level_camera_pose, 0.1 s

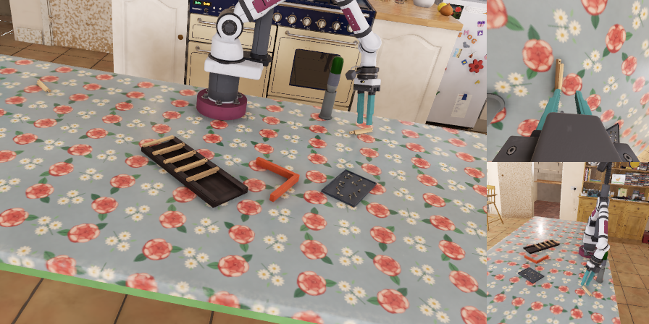R 472 592 1329, 12 95 -28, 48 -30 -82, 29. Camera 644, 6 51 86, 99 -12 0
R618648582512595472548470418029

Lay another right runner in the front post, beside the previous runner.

R620650587515595472547469417029
